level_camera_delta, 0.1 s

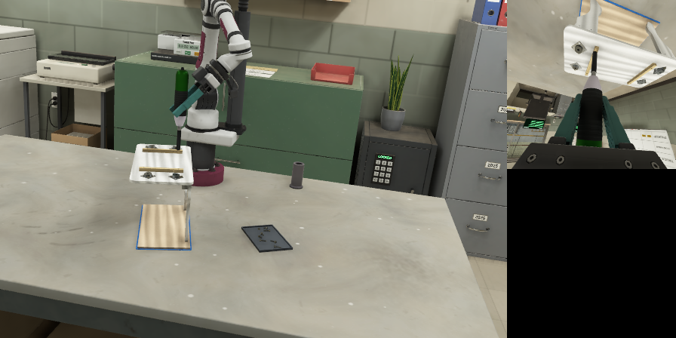R -183 355 1501, -67 70 -23, 33 1 -94, 35. Camera 669, 3 32 95, 100 -9 0

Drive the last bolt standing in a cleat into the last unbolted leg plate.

R500488500500500500490
